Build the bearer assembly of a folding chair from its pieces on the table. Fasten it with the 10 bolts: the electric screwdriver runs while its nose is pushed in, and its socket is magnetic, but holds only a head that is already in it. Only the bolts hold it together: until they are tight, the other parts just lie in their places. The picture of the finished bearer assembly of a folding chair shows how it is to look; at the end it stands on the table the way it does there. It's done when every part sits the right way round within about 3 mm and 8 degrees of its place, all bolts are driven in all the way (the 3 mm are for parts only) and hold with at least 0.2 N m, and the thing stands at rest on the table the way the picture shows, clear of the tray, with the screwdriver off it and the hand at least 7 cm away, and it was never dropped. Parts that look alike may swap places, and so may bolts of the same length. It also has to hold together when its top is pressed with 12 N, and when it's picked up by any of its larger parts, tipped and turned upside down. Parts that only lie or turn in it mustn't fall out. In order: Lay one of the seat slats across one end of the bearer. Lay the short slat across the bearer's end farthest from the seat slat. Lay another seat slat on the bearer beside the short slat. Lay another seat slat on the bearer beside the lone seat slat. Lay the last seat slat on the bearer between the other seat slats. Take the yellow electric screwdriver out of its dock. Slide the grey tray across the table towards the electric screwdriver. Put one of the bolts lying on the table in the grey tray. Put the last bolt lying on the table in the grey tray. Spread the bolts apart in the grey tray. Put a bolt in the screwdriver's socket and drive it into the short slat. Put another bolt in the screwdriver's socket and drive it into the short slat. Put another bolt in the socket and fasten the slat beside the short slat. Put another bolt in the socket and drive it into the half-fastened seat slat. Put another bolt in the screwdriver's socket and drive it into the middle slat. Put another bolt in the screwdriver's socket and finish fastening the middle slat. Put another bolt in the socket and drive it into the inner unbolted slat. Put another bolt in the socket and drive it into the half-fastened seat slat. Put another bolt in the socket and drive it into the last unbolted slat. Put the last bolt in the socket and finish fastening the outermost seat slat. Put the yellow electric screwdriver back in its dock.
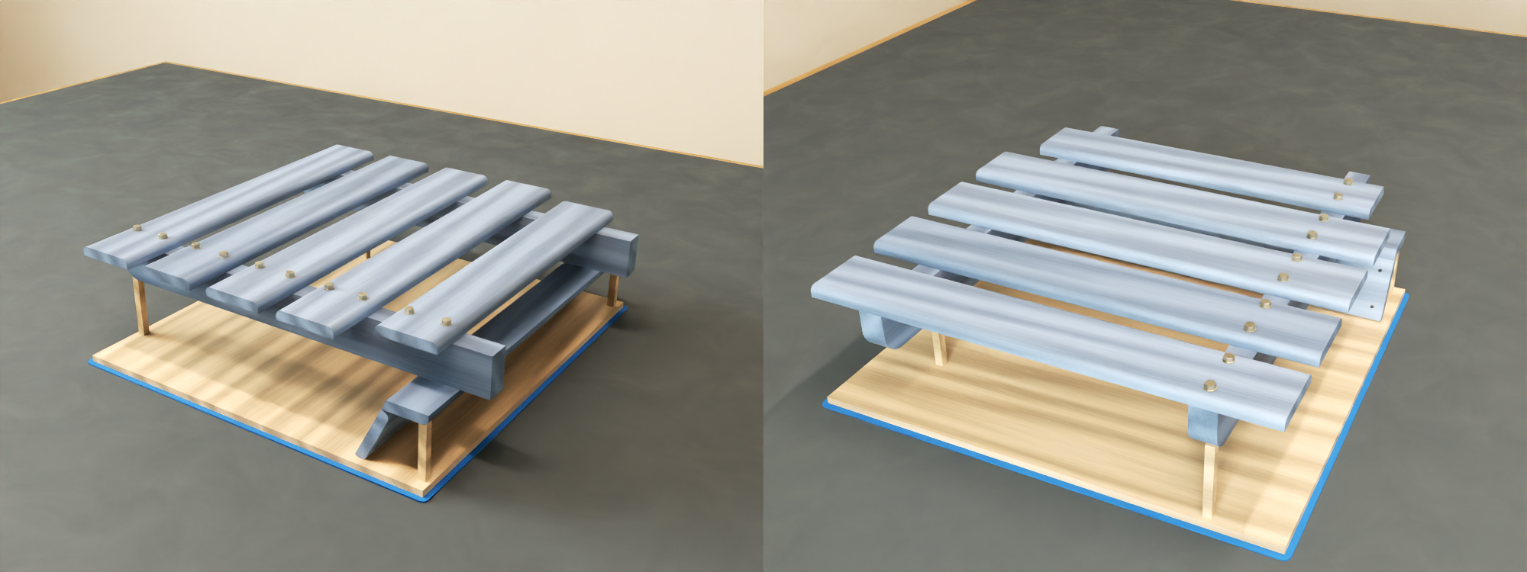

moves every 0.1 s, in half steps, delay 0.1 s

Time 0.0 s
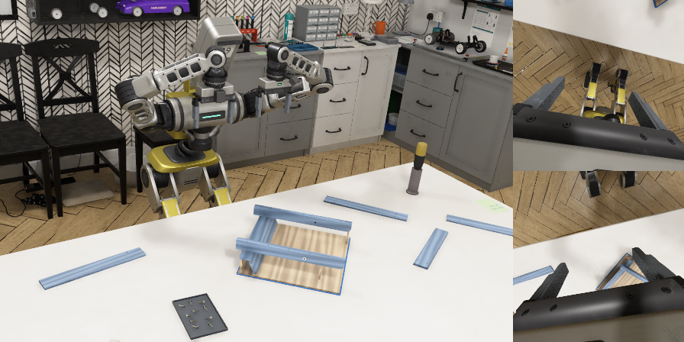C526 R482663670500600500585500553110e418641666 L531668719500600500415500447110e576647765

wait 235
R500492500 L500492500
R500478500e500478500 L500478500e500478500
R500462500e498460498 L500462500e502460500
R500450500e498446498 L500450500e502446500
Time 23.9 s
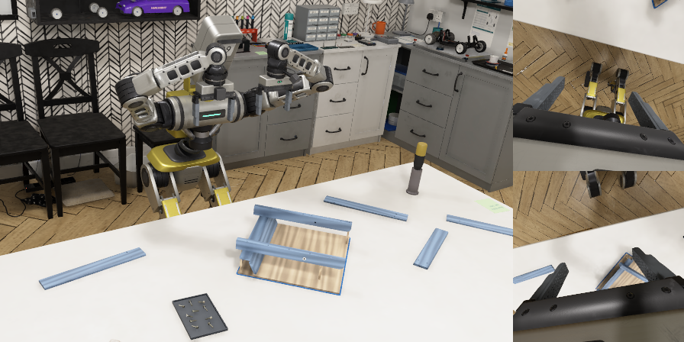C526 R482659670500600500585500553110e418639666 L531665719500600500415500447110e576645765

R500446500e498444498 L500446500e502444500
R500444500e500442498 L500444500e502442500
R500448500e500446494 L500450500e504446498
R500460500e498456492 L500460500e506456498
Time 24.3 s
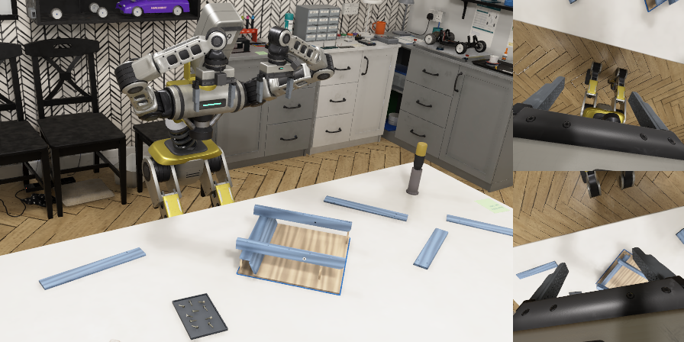C526 R482649670500600500585500553110e418628667 L531654719500600500416500447110e575634765

R500478500e498472492 L500476500
L500492500
hold
hold
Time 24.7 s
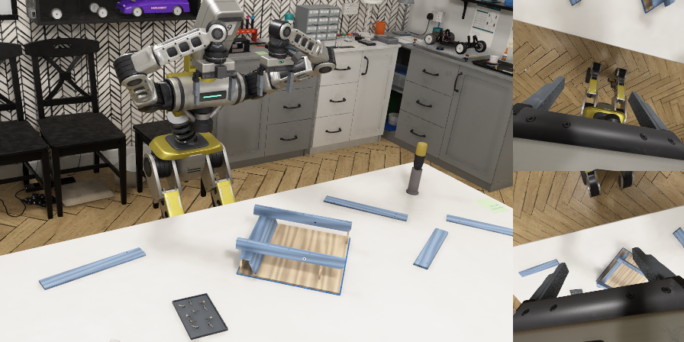C526 R482644670500600500585500553110e418622666 L531649720500600500415500447110e576627765

hold
hold
hold
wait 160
R502500496
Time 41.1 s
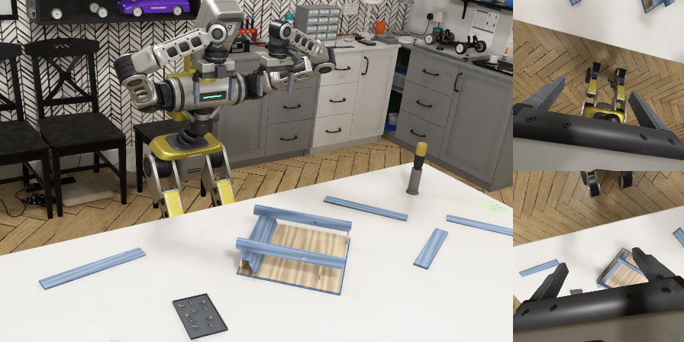C526 R482644670500600500585500553110e418622666 L531649720500600500415500447110e576627765

R503504474500504494500
R501516428499512486500e476520489
R491530366497522476500
R469548307491530472500e439548480
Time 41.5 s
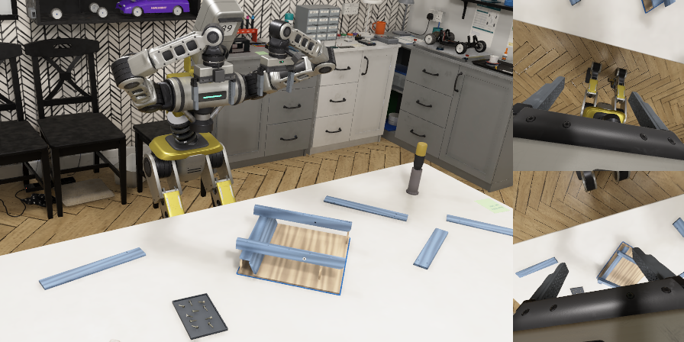C526 R483645663505600500586496550110e416624665 L531649720500600500415500447110e576627765

R427572267483536475500
R375592253473540485500e420564489
R329606266470538499500
R309602307470532509500
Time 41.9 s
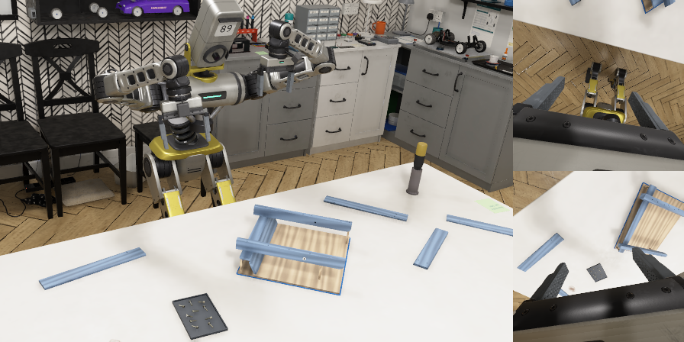C526 R463662611519597483596486525110e402636661 L531649719500600500416500447110e576627765

R319588363475526515500
R363562417483518517500
R426530461490508510500e478508507
R477508487
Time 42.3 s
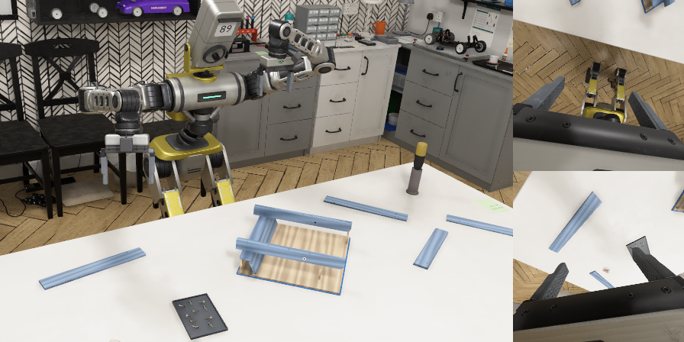C526 R430679586506594467599498511110e390646662 L531649719500600500415500447110e576627765

hold
R500500500
hold
hold
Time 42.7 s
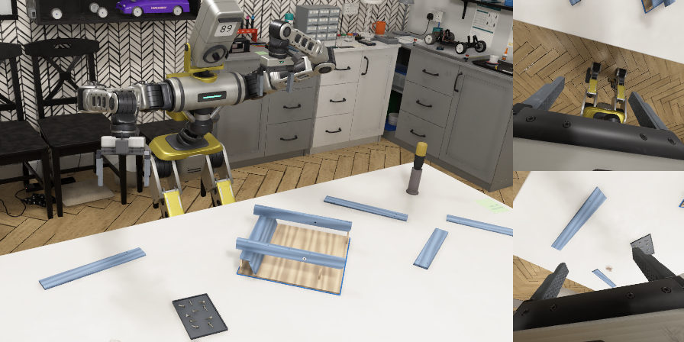C526 R429679585505594466599498511110e389646663 L531649719500600500415500447110e576627765

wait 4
R502500500500500500474
hold
R500500500500496502468
hold
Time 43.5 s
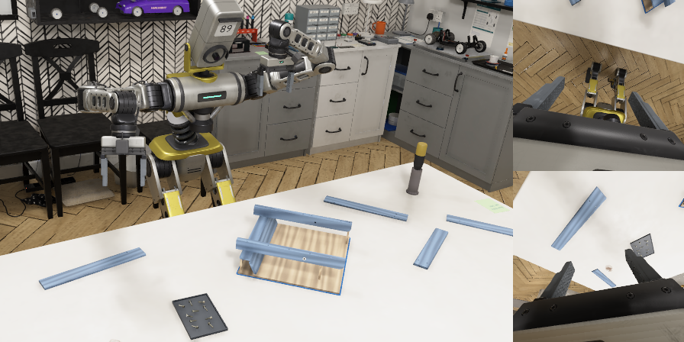C526 R429679585505594466599498511087e389646663 L531649720500600500415500447110e576627765

R500500500500496502500
hold
hold
hold
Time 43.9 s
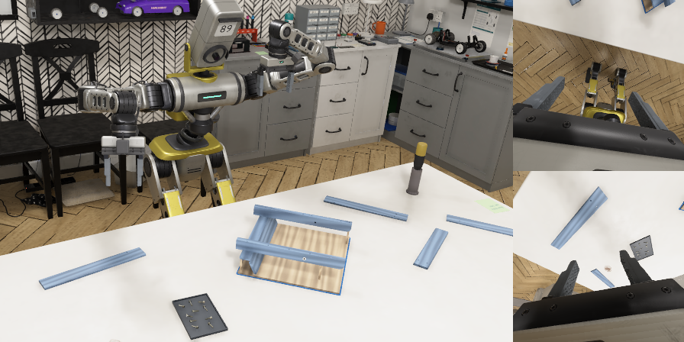C526 R429679585505594466599500514071e389646663 L531649720500600500415500447110e576627765

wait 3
R502500500 B500500503
R508500498500498500500 L502500504500498500500 B501500508
R522500497500496500500 L506500508500496500500 B502500515
R532500497500494500500 L510500512500496500500 B503500522
R540500496500494500500 L511500516500494500500 B504500529
